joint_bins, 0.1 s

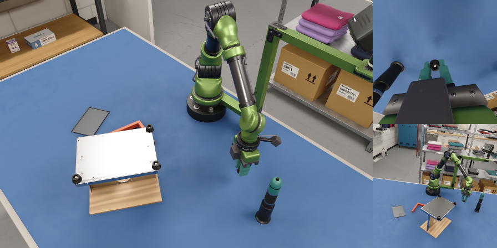R joints -45 22 18 114 -24 52 84, 187 329 77, 0 1 -100, -49 -87 -1, 24. Camera 737 625 913, -49 -49 -72, -72 70 1

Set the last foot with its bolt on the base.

141 118 129 132 131 136 100 0
